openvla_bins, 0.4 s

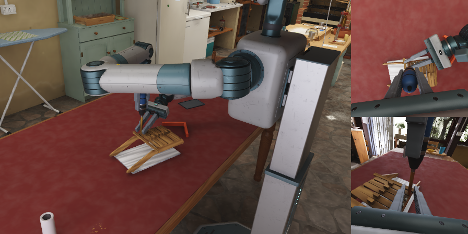R -164 62 1458, -47 70 -54, -87 -27 41, 27. L -155 -48 1406, -7 88 47, 76 -25 59, 36. Camera 1594, 6 -89 -46

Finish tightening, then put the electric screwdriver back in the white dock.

128 128 128 128 128 128 53 128 128 128 128 128 128 0
